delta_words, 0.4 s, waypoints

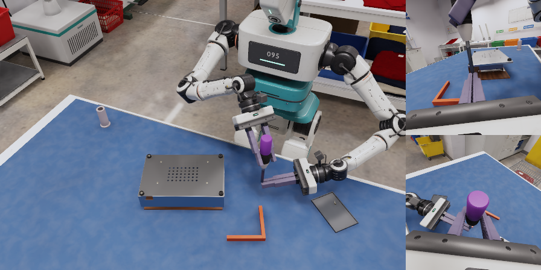R 165 861 755, 26 70 -66, -94 1 -35, 36. L 172 1003 769, -99 15 -8, -8 0 100, 1. Base. Camera 1111, -3 70 72, 100 5 0

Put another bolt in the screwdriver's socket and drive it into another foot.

R away 1 tipaway 0 close 35 L right 0 tipaway 0 open 19 B500500500
